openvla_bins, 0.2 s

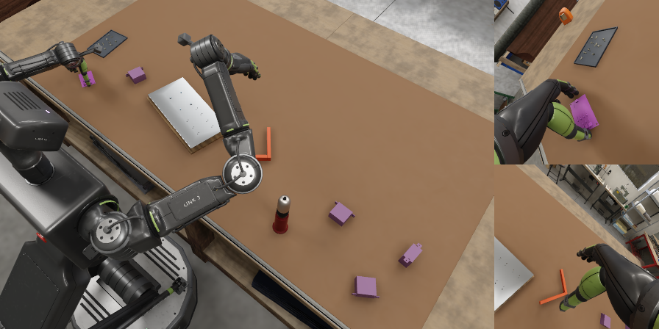R -37 -231 1111, 0 55 84, 64 -65 42, 96, tips 15 -12 123, 21 106 124, 4 106 125, -13 107 122, -28 104 102. L -638 -353 1523, 0 54 84, 42 77 -49, 81, tips 15 1 125, 23 -94 126, 6 -95 125, -10 -40 66, -21 -39 60. Base. Camera 1863, 0 -54 -84

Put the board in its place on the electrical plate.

128 128 128 128 128 128 255 128 128 128 128 128 128 128 128 128 128 128 128 128 128 128 128 129 130 128 128 128 214 128 128 128 128 128 128 128 128 128 128 128 128 128 128 128 128 128 128
